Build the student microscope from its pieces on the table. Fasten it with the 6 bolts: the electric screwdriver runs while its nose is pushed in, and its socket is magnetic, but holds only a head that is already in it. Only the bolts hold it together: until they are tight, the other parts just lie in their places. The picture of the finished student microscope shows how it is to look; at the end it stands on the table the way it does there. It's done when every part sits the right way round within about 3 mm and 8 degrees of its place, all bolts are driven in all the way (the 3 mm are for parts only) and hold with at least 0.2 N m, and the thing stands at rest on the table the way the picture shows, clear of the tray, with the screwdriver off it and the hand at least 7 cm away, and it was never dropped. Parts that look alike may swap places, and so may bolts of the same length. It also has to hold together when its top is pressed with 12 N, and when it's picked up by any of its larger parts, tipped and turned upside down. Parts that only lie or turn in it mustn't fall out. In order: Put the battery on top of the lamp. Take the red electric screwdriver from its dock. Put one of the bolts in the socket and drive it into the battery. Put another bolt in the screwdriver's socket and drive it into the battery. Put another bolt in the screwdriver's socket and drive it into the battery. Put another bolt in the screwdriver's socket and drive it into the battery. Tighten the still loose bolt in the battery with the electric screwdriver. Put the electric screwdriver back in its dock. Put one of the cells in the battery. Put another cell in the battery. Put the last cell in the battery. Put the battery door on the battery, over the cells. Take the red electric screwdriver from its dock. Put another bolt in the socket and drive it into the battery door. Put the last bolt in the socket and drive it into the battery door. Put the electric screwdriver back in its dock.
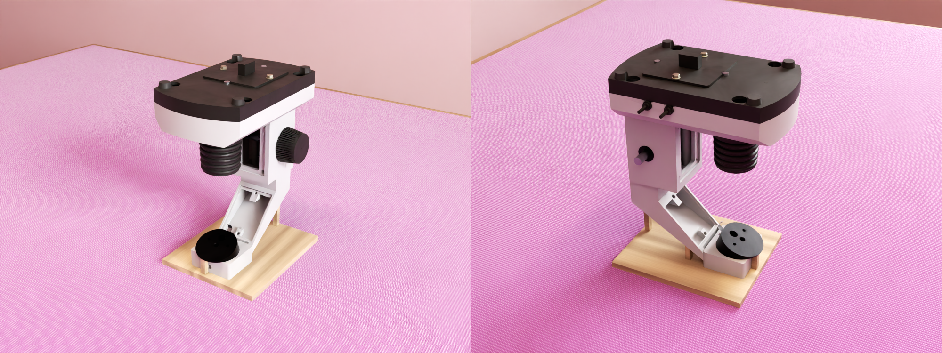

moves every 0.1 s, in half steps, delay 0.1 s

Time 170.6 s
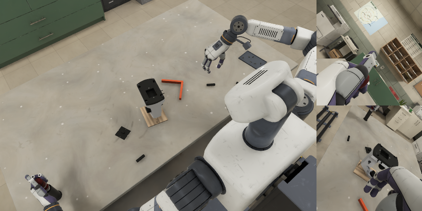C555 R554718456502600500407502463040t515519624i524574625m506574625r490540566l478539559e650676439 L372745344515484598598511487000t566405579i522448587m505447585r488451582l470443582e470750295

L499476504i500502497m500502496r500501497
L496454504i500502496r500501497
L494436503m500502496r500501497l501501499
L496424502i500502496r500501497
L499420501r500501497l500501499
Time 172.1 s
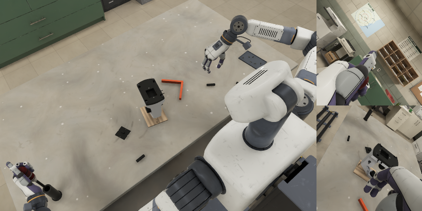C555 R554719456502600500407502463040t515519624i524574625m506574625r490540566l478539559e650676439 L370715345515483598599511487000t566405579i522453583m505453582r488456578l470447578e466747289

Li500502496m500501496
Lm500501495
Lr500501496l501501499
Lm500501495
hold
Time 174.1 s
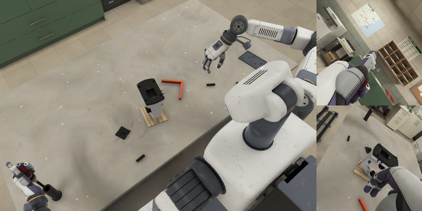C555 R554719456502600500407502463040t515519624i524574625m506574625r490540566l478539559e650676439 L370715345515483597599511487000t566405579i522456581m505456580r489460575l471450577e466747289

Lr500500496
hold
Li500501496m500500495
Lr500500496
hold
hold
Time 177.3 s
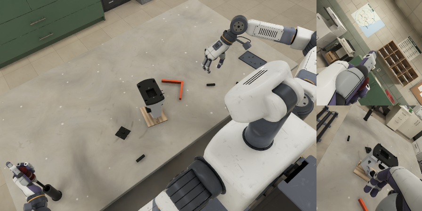C555 R554719456502600500407502463040t515519624i524574625m506574625r490540566l478539559e650676439 L370714345515483597599511487000t566405579i522456581m505457579r489460575l471451576e466747289

L501458501
L500464500
L500478500
hold
hold
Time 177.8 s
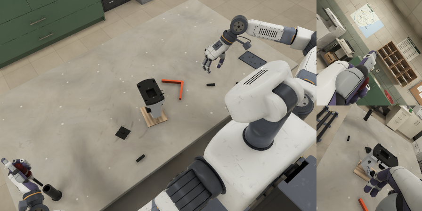C555 R554719456502600500407502463040t515519624i524574625m506574625r490540566l478539559e650676439 L370707346515483598599511487000t566405579i522456581m505457579r489460575l471451576e465746287

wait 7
B500494500
B500483500
B500470500
B500459500
B500449499
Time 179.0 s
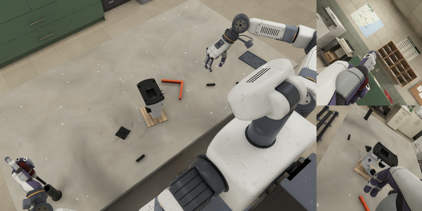C555 R560718461502600500407502463040t515519624i524574625m506574625r490540566l478539559e659676445 L376708350515483597599510487000t566405579i522456581m505457579r489460575l471451576e473746294

B500441499
B500435499
B500432500
B500430500
B500431500
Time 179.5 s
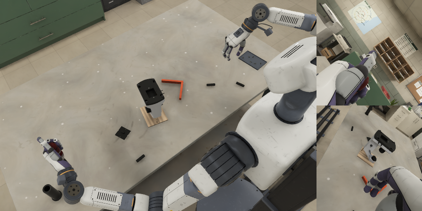C555 R586718480502600500407502464040t515519624i524574625m506574625r490540566l478539559e685676465 L402707370515483597599511487000t566405579i522456581m505457579r489460575l471451576e499746314

B500436499
B500441499
B500449500
B501458500
B501469500
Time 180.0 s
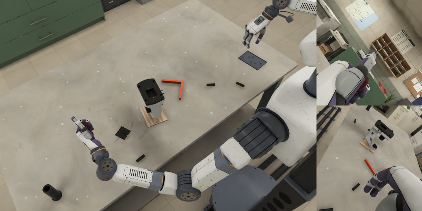C555 R611719499502600499407501464040t515519624i524574625m506574625r490540566l478539559e708676482 L427707388515484597598511487000t566405579i522456581m505457579r489460575l471451576e522746331

B500481500
L497502497
hold
hold
hold
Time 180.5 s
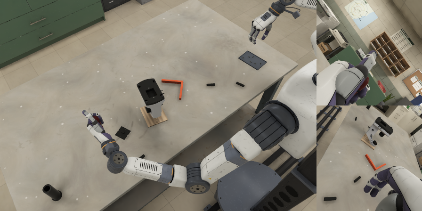C555 R616718502502600500407501464040t515519624i524574625m506574625r490540566l478539559e712676485 L432707392515483597599511487000t566405579i522456581m505457579r489460575l471451576e526746334

hold
hold
hold
hold
hold
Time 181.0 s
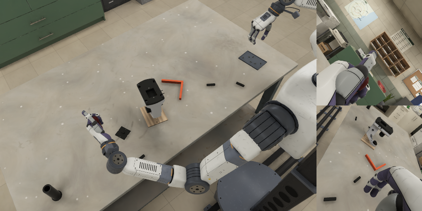C555 R616719502502600500407501464040t515519624i524574625m506574625r490540566l478539559e712676485 L432707392515483597598511486000t566405579i522456581m505457579r489460575l471451576e526746334

hold
hold
hold
hold
hold
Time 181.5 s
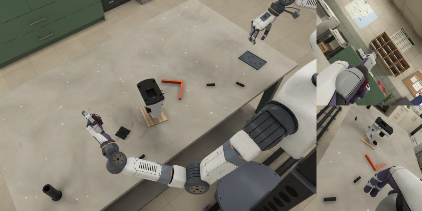C555 R616719502502600500407501464040t515519624i524574625m506574625r490540566l478539559e712676485 L432707392515483597599511487000t566405579i522456581m505457579r489460575l471451576e526746334

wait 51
Rm500500501
Rt500499501i500502501m500499500
Rt500492502i498511502m499489494
Rt500481501i495521501m499475477
Rt500474498i495526498m500471458
Rt500476497i494520496m500481461
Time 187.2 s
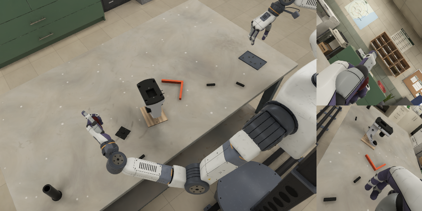C555 R616719502502600500407502464051t515507626i520590627m506555610r490540566l478539559e712676485 L432707392515483597599511487000t566405579i522456581m505457579r489460575l471451576e526746334

Ri496511497m501495474
Rm501500490
Ri499501500m501500495
Rm500500498
hold
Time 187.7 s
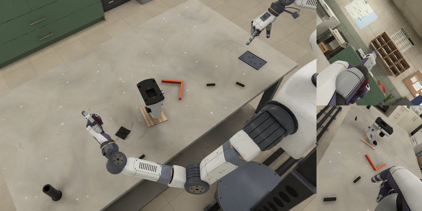C555 R616719502502600500407501464072t515487623i515606624m506544574r490540566l478539559e712676485 L432707392515483597599511487000t566405579i522456581m505457579r489460575l471451576e526746334

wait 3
Rt500506502i499495502
Rt500512502i499489502
Ri500489501
Rt500511499i500488496
Rt500509495i500490491
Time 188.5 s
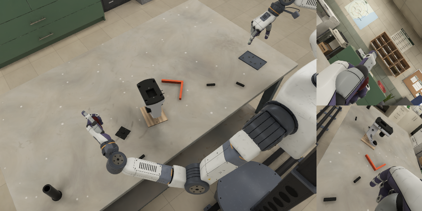C555 R616719502502600500407501464053t515500625i515592625m506544574r490540566l478539559e712676485 L432707392515483597599511487000t566405579i522456581m505457579r489460575l471451576e526746334

Rt500509490i501486482
Rt501512483i501489486
Rt501510486i501490491
Rt501512491i501490498
Rt501511497i502488500
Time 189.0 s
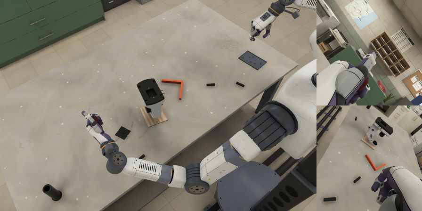C555 R616719502502600500407502464026t516517607i517573607m506544574r490540566l478539559e712676485 L432707392515483597599511487000t566405579i522456581m505457579r489460575l471451576e526746334

Rt501512499i501488500
Ri501493500
Rt500505500i500495500
Rt500505500i500496500
Rt500505500i500499500
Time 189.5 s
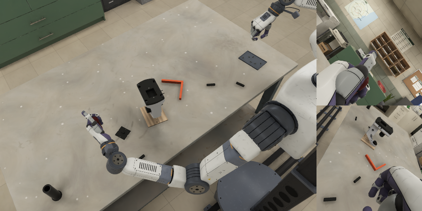C555 R616719502502600500407501464007t517530607i518561608m506544574r490540566l478539559e712676485 L432707392515483597599511487000t566405579i522456581m505457579r489460575l471451576e526746334

Rt500501498i501494497m500500499r500501499
Rt501508495i502487493m500500497r500500497l501500498
Rt502513492i504483490m500500497r500500497
Rt502512494i502489494m500500497r500500497l501500497
Rt500497504i498509505m500500502r500500502l500500502
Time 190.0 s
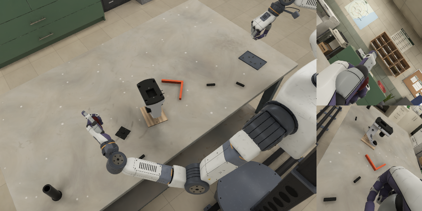C555 R616719502502600500407501464000t518539602i520551603m506544571r490540563l479539557e712676485 L432707392515483597599511487000t566405579i522456581m505457579r489460575l471451576e526746334

Rr500500502l500500502
Rm500500503
Rr500500502l500500501
hold
hold
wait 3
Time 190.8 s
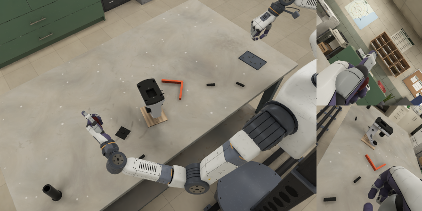C555 R616719502502600500407502464001t518535607i518559608m506544574r490540566l479539560e712676485 L432707392515483597599511487000t566405579i522456581m505457579r489460575l471451576e526746334

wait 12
R501502501501504499500 L503494503500504500500
R503504503503512497500 L506484505499512499500
R508516510504526493500 L519470515499524499500
R515536525505538491500 L540460525497536497500
R526560543508546491500 L563456538497544497500
R535578556508546494500 L580452548497546497500r500500496
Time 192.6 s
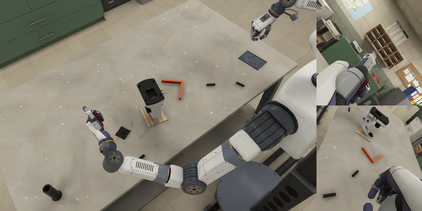C555 R618723505507600502402507482001t518535607i518559608m506544574r490540566l479539560e715676483 L437702395532483593595509470000t566405579i522456581m505457579r489460575l471451576e521742332

R540586563507544495500 L588454555499542499500
R542588564504540498500 L588460561499536499500
R540586563504536501500 L590466565499532499500
R539588565503532503500 L593470567499530499500
R537586566504532504500 L596472567500528500500
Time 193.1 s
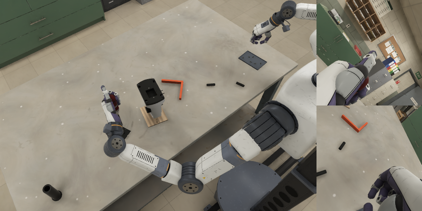C555 R628743520510599502402509516001t518535607i518559608m506544574r490540566l479539560e718680480 L459692409559483579581507442000t566405579i522456581m505457579r489461575l471451576e521742334

R535586566502532504500 L596476567500524500500
R535586566502532507500e490512508 L594478569500524500500m500500495
R535586566500532508500 L593480567500522500500
R535586566499532510500 L590484568500522500500
R533588562496534510500 L591488566500522500500r500500496
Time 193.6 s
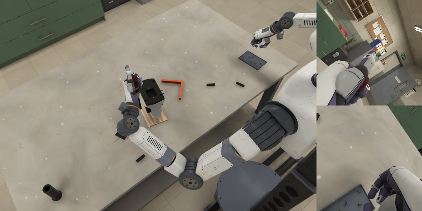C555 R636764536505600501409505541001t518535607i518559608m506544574r490540566l479539560e716684482 L483687424573482566568506427000t566405579i522456581m505457579r489461575l471451576e523745340

R533588559494538513500 L596490567500522500500i500501496m500500494
R530584554492540515500 L597492569501520501500
R523574543492536515500 L596494567501520501500
R516556528495526512500 L591494569501520501500r500500496l500501499
R509536514496514507500 L590496570500520503500i500501496
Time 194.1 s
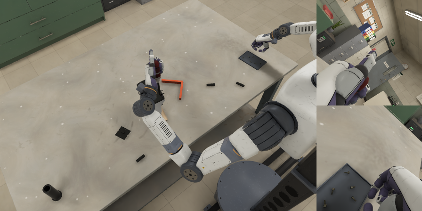C555 R642784548494600494425499566001t518535607i518559608m506544574r490540566l479539560e710692485 L506685440584482552553507416000t566405579i522457581m505457579r489461574l471451576e526747350

L589498572500520503500
R501504501 L586500569500520503500r500500495l500501498
L581504565501520501500m500500494
L571508556502520504500
L552508541502520504500i500501496
